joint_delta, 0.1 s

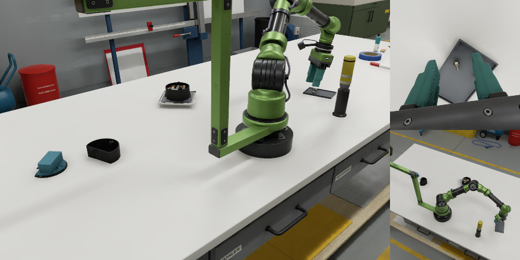R joints 56 52 -36 74 11 86 1, 142 -480 815, 9 15 -98, 84 -54 0, 46. Camera -573 751 1269, 69 -58 -44, -65 -76 -2

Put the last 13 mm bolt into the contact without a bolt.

R499499500501500499500468
